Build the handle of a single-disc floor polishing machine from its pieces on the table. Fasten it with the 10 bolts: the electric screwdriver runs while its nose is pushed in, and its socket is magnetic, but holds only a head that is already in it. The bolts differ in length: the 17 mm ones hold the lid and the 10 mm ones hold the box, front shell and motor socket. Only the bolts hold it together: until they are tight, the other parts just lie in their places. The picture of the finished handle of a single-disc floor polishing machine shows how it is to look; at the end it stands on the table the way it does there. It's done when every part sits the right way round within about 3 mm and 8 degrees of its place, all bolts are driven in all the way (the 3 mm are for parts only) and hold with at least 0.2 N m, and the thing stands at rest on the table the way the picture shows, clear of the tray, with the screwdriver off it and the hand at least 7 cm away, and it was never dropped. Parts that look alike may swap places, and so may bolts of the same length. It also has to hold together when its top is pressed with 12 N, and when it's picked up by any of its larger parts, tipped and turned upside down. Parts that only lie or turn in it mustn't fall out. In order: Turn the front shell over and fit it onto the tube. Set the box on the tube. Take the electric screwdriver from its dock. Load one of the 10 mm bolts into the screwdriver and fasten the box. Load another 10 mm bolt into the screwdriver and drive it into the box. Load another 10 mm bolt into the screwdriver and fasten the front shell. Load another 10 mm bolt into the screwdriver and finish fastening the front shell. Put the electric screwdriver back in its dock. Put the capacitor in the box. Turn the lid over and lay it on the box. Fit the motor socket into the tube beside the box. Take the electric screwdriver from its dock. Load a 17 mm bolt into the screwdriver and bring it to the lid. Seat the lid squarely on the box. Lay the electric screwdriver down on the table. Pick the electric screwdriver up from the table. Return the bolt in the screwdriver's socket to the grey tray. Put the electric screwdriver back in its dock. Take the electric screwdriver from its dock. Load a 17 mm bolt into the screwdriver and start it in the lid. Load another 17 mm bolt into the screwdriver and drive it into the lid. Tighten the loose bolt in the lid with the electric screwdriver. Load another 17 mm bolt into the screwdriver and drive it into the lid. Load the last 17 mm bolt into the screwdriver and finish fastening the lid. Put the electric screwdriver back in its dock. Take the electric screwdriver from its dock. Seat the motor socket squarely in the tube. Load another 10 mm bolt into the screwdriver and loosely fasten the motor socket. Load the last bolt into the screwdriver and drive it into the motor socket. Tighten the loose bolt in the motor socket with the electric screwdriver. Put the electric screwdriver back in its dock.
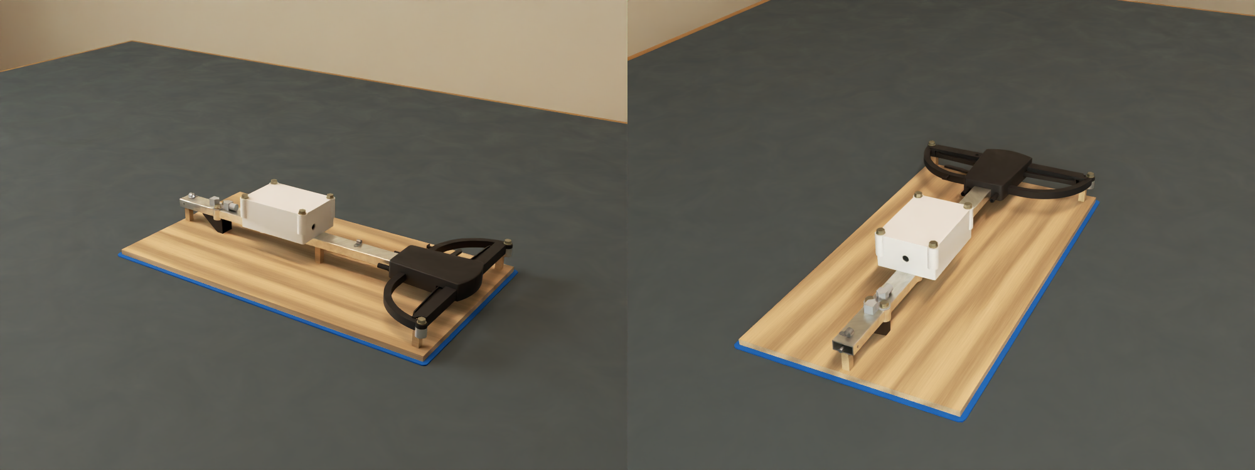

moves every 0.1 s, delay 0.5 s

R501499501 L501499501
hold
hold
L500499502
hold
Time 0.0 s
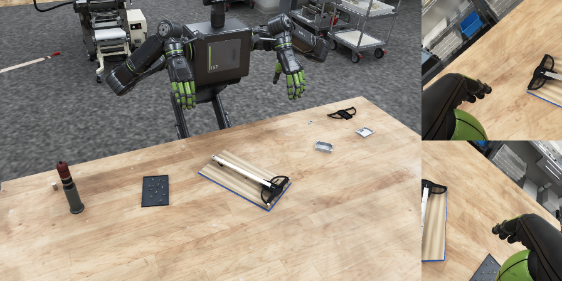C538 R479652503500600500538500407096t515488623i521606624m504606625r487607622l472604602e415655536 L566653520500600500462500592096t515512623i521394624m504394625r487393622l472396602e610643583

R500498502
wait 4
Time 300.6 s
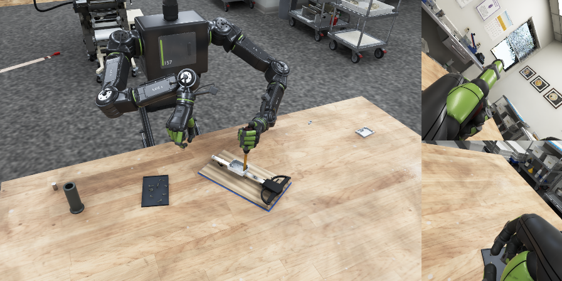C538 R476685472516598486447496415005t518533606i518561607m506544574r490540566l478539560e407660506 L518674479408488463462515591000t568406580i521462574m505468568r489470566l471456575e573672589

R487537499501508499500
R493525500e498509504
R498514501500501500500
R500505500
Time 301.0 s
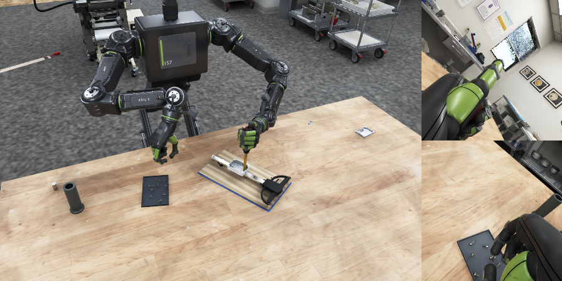C538 R461702469517598488427505432005t518533606i518561607m506544574r490540566l478539560e396662508 L518674479408488463462515591000t568406580i521462574m505468568r489470566l471456575e573672589

R500502501
hold
hold
L500505501
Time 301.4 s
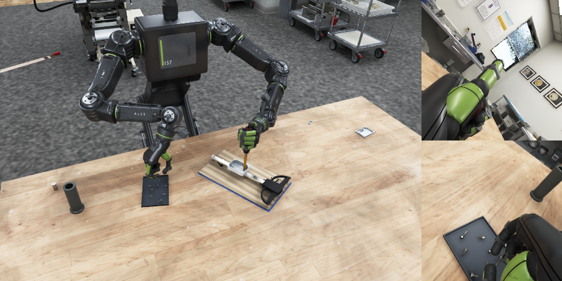C538 R456715468518598488420507440005t518533606i518561607m506544574r490540566l478539560e395666510 L518674479408488463462515591000t568406580i521462574m505468568r489470566l471456575e573672589

hold
hold
hold
hold
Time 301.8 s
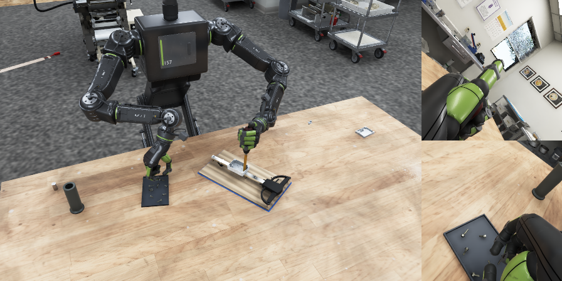C538 R456717468518598488420507440005t518533606i518561607m506544574r490540566l478539560e395667510 L518674479408488463462515591000t568406580i521462574m505468568r489470566l471456575e573672589

L500505501
hold
hold
hold
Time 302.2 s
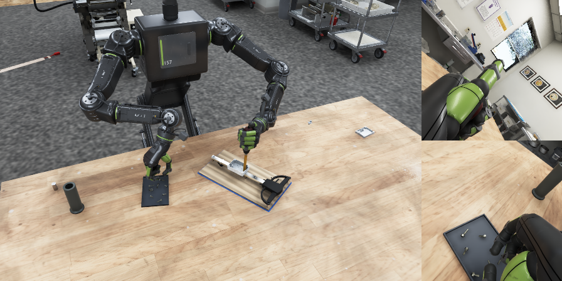C538 R456716468518598488420507440005t518533606i518561607m506544574r490540566l478539560e395667510 L518674479408488463462515591000t568406580i521462574m505468568r489470566l471456575e573672589

hold
hold
L500496501
L500481500
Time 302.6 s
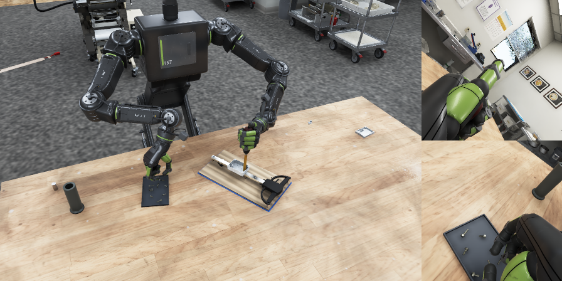C538 R456716468518598488420507440005t518533606i518561607m506544574r490540566l478539560e395667510 L518674479408488463462515591000t568406580i521462574m505468568r489470566l471456575e573672589

L500478500
hold
hold
Lr500498495
L499498501
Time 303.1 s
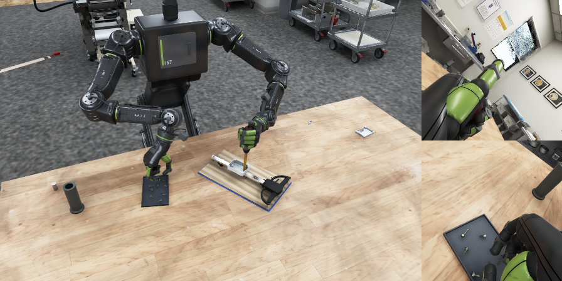C538 R456717468518598488420507440005t518533606i518561607m506544574r490540566l478539560e395667510 L519672479408488463462514591000t568406580i521462574m505468568r489470566l471456575e574671589

hold
Lm500498495
hold
hold
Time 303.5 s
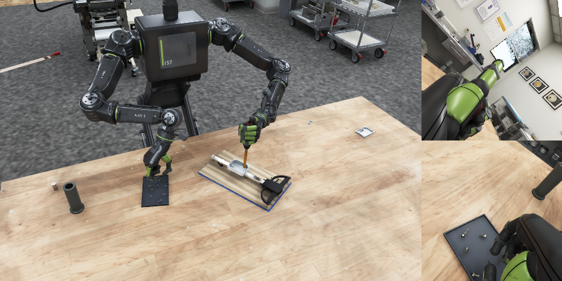C538 R456717468518598488420507440005t518533606i518561607m506544574r490540566l478539560e394667510 L519668479408487463462514591000t568406580i521462574m505468567r489470566l471456575e574670589

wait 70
R500499501500499500500
R500501501500494501500
R501504500499486501500
R502507501498475501500t500503499i500498499m500500499r500500499l500500499
R502510502497467502500t500505498i500495498m500500497r500500497l501500497
R502512502497464501500t500505498e473494506
R502514502497466501500t500504499m500500497r500500497l501501497
R501515501498474500500t500497502i500503502m500500502r500500502l500500502
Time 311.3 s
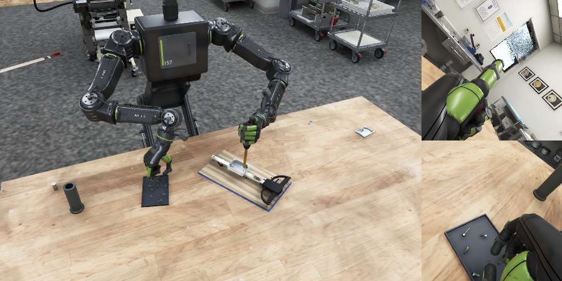C538 R456717468518598489424506435005t518533606i518561607m506544574r490540566l478539560e393667510 L519668479408487463462514591000t568406580i521462574m505468567r489470566l471456575e574670589

R501516501499483500500i499503502m500499503r500500502l500500502
R501514501499492499500t500496502l500499502
R501512501m500500502r500500502l500500501
R500507501l500500501
